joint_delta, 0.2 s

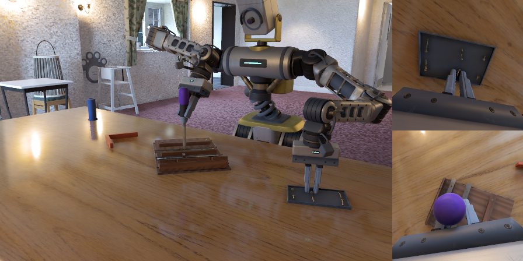R joints 110 21 -105 108 75 -81 101, 477 -52 920, 50 -10 -86, -19 -98 0, 29. L joints 50 54 -45 83 67 -97 -141, 479 383 776, 0 0 -100, 36 -93 0, 11. Torso joints 314. Base. Camera 1312 636 1151, -77 -59 -26, -61 79 0

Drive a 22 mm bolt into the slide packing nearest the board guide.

R498499499503497500504471 L498499499498499503499500
